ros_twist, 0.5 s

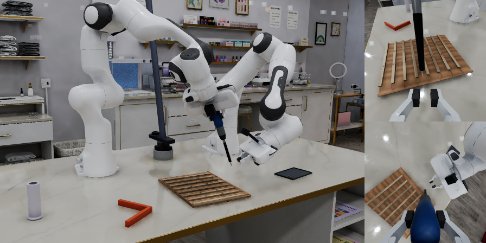R 474 -44 283, -13 54 -83, 75 60 28, 34. L 505 65 104, -30 -82 -49, -94 35 -2, 16. Camera 1574 -923 509, -82 54 -17, 55 84 1

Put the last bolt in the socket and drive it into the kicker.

right_twist: {linear: {x: 0.166, y: -0.057, z: -0.025}, angular: {x: -0.43, y: 0.15, z: 0.01}}
right_gripper: {position: 0.000}
left_twist: {linear: {x: 0.043, y: 0.173, z: -0.035}, angular: {x: 0.68, y: -0.79, z: -0.49}}
left_gripper: {position: 0.016}
